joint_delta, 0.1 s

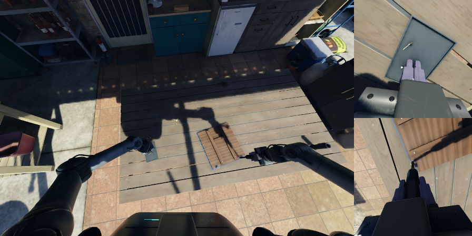R joints 16 83 -62 103 -45 -16 2, 261 -497 193, 0 0 -100, 99 15 0, 29. L joints 28 34 -81 74 -42 -35 -37, 320 217 18, 0 0 -100, -55 83 0, 5. Torso joints 735. Base. Head 0 69. Camera 216 0 1002, 36 0 -93, 0 -100 0

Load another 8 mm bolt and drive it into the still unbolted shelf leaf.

R500502500500500502500471 L499495496491507503492495 B500500500
